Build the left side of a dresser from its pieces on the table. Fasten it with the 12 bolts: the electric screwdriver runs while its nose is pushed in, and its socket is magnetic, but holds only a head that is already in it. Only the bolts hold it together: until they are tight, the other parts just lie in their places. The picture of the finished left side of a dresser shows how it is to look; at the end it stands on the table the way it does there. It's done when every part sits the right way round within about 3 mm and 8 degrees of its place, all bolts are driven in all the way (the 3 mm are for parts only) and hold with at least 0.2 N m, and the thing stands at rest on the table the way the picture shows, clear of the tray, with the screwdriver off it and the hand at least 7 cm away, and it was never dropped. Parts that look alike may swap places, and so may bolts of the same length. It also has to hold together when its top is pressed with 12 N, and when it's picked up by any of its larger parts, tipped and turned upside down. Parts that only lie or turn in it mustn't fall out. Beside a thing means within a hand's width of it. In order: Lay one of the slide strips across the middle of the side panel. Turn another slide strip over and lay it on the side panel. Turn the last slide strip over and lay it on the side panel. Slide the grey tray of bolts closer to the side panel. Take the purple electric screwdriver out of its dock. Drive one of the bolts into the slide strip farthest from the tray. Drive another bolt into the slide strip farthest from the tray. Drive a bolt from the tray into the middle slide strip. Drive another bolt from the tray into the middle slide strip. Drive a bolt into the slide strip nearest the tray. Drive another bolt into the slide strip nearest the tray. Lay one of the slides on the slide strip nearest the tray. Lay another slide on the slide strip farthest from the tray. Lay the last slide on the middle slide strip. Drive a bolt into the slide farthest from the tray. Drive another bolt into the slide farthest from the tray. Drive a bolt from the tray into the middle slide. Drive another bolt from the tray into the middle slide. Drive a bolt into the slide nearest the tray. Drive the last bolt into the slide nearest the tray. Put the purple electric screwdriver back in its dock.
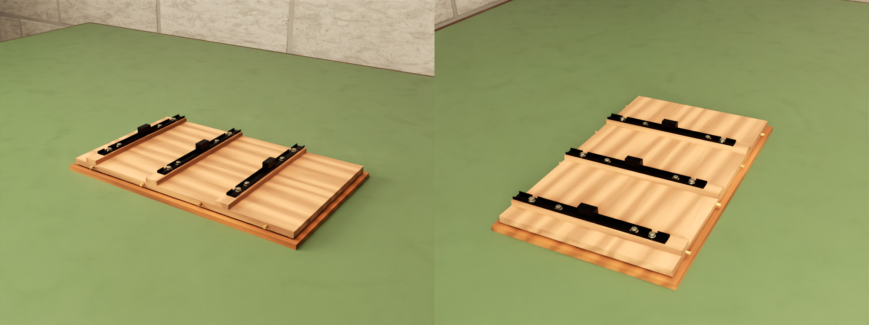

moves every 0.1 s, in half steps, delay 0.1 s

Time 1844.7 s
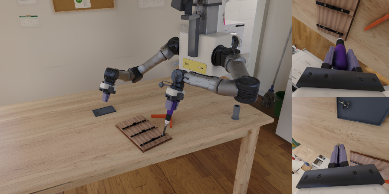C526 R424665575465587464566550556002e467654664 L523654517469592476573539557034e605612482

R519482495511484531500 L504480501
R518482494512482530500 L502470501
R519482492512482530500 L499466502
R519482492514482531500 L499470502
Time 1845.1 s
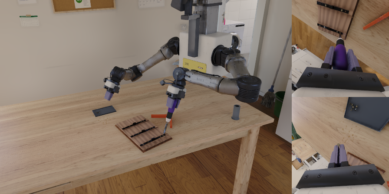C526 R429662574450580466545557569002e466652666 L524650517469592476572539557034e605609482

R521484493514484531500 L502478501
R522486494512484530500 L503486500
R522488494511482531500
R519488495511482531500
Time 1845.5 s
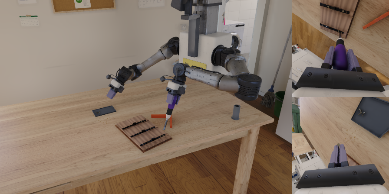C526 R433659573437570466522558578002e466651667 L524646517469592476572539557034e605608482

R519490495512484530500e494490508
R521490493514484531500
R522490492514482531500
R522492492512482530500 L500498500
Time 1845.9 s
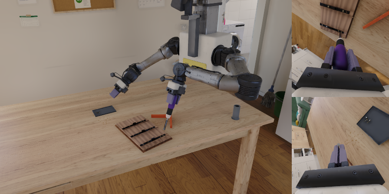C526 R438657572426557464499552585002e465650669 L524646517469592476572539557034e605608482

R521490493511482531500
R519490495511482531500
R521494496512484530500
R522496494512484530500
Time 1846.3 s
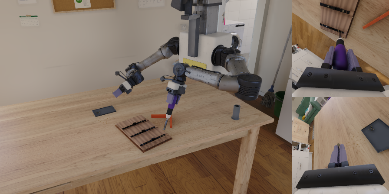C526 R442655571420543458476542588002e464649670 L524646517469592476572539557034e605608482

R524500496513482533500e495492509
R524500496513482533500
R522500497512482530500
R525500497512482530500
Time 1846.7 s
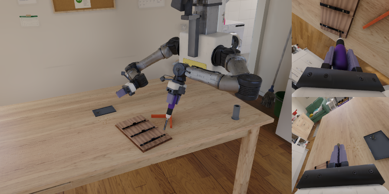C526 R447655570418527450456525586002e464648672 L524646517469592476572539557034e605608482

R526502495512484530500
R525502494512484530500
R526500492511482531500
R526504495513482533500e497492508
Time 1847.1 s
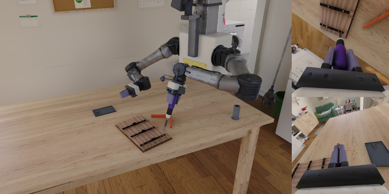C526 R452656570420514442442506581002e464648674 L524646517469592476572539557034e605608482

R525508497514482531500
R524510496512482530500
R523512493512482530500
R526512492511484531500
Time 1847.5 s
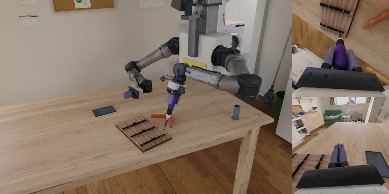C526 R457657569427502432433484572002e463647676 L524646517469592476572539557034e605608482

R526512495511484531500
R528512496514482531500e497490508
R527514498514482531514
R524512496511484529506
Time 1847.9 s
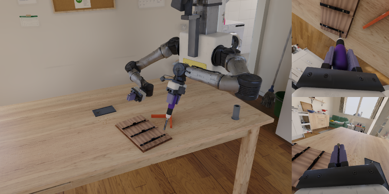C526 R463660568436492423431461561002e463646678 L524646517469592476572539557034e605608482

R522512497509486525500
R516508499508490519500
R509504502506494512500
R503502500502496507497
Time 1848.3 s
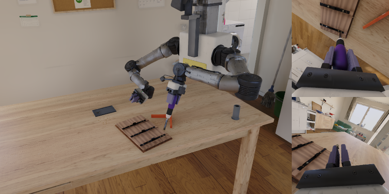C526 R467662568445488417434446552015e463646679 L524646517469592476572539557034e605608482

R501502498502498501497
R500500500
R500498500500500500500
hold
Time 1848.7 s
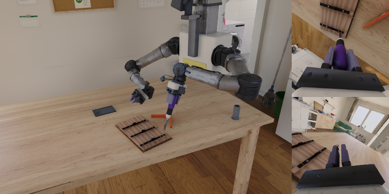C526 R467662568446488416434445550007e463645679 L524646517469592476572539557034e605608482

R500500500500500500504
hold
hold
hold
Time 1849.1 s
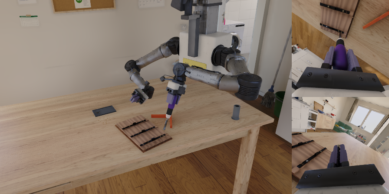C526 R467662568446488416434444550006e463645679 L524646517469592476572539557034e605608482

hold
hold
hold
hold
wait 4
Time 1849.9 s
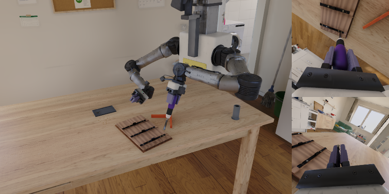C526 R467662568446488416434444550006e463645679 L524646517469592476572539557034e605608482

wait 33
R500500500498500499494 L499496502500502500500
R500500500498500496500 L494492505502504497500
R501500498496500489500e498498499 L487488510503506492500
R501500498492498481500 L478482516508510486500
R504502498488498476500 L469474524510514480500
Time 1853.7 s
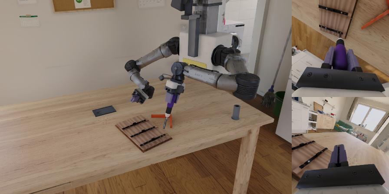C526 R467662568446489417429452552002e463646679 L522644520474595481577533554034e601606482

R507502498488498470500 L460464532513518477500
R507502498486498466500 L453456537514518473500e417466522
R505502496484496465500e503506500 L450450542513516470500
R505502496484496465500 L446446544512512471500e405464538
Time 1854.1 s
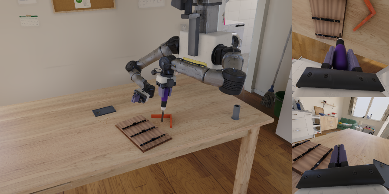C526 R469663567445493417420476555002e465647679 L512636527492599493588511546034e583600487

R504504498486498466500 L442444549510506475500e406454546
R504500498488498470500 L434432552506500479500e409428556
R501502498490498480500 L431436553504494485500e419418561
R503500500494498488500 L433434554501488493500e431424563
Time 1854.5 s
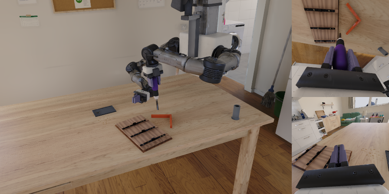C526 R470663567446497416416498554002e465650680 L499623539509600499589493546034e564587498

R503500500498500493500 L433438554498482503500
L431444556497480510500
L433456557496482515500e453466554
L439468556495486516500
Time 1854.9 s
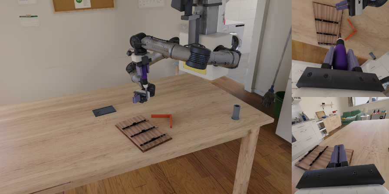C526 R471663566445498416416502555002e465650680 L484612551504600498582498557034e552577511

L447486552496490512500
L455500548498494509500
L459508546
L466510540
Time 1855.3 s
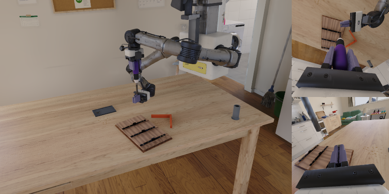C526 R471664567445498416416501555002e465649680 L474611562498600496579504561034e543576521

L475510529e478500531
L484506518
hold
L499498502
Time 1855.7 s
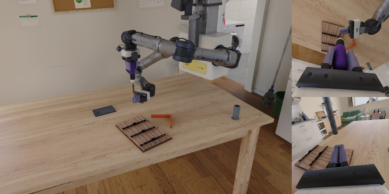C526 R471663567446498416416501554002e465650680 L470612566497600496579505561034e540577526

hold
hold
L500498500501500498500
hold
hold
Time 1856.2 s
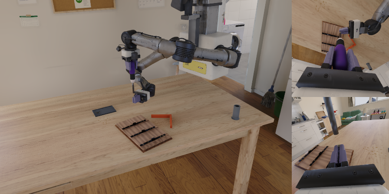C526 R471663566446498416416501554002e465650680 L470612566498600496579504561034e540577526

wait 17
L498504499
L498510499
L500516500
L500518500
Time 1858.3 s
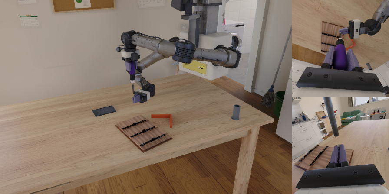C526 R471663566446498416416501554002e465650680 L470614566498600496579504561034e540578525

L500518500
L498514499
L498510499
L500508500
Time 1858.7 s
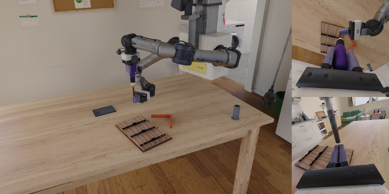C526 R471663567446498416416501554002e465650680 L470618566498600496579504561034e540580525

L502506501
L502506501
R500498500 L501508498
L500512497
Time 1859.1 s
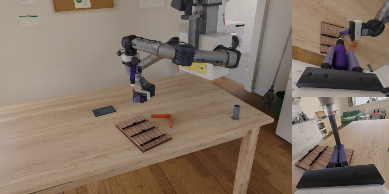C526 R471664567446498416416501554002e465650680 L470619566498600496579504561034e540581524

L498514499
L500514500
L500512500
hold
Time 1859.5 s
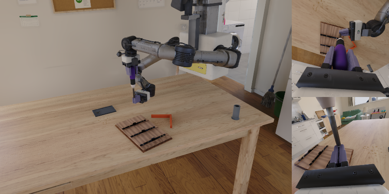C526 R471664567445499416416501555001e465650680 L470621566498600497579503561034e540582524

hold
hold
L500502500
L502496501
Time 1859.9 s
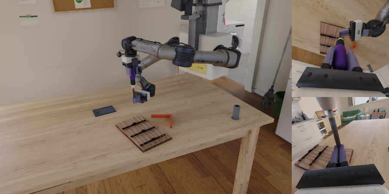C526 R471664567445499416416501555002e465650680 L470621566498600496579504561034e540582524

L502496501
hold
hold
hold
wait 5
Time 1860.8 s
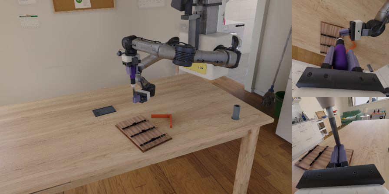C526 R471664567445498416416501555002e465650680 L471620566498600496579504561034e540581524

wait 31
R500498500498500499515 L499500502
R500498500498500499511 L498498499
L498496499
L500498500
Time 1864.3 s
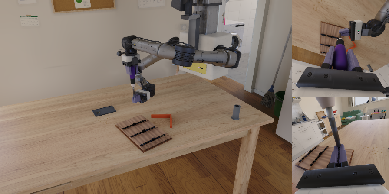C526 R471663567445498416416502555007e465650680 L470620566498600496579503561034e540581524

hold
R500502500
hold
hold
L498494499
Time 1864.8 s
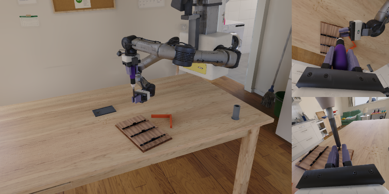C526 R471663566445498416416502554013e465650680 L470620566498600496579504561034e540581524

L498490499
L501482498
L501474496e503482502
L499476484
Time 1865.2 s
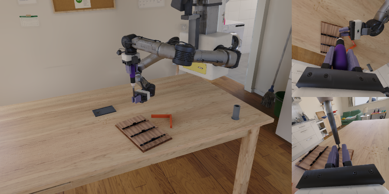C526 R471663567445498416416502554013e465650680 L471617565498600497579504561034e540579524

L502488468
R497500500500500500515 L503506447
R494498501498502496500 L503526431
R488494503496506489500 L499538420
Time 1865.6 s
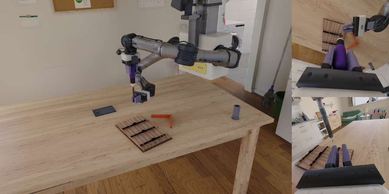C526 R470663567445498416416503555013e465650680 L471618555498600497579504561034e543581519

R480492502495510481500 L496542414e523522464
R473490502494514475500 L497544409
R469486501492518471500 L499546410
R468484503491518470500 L502548413
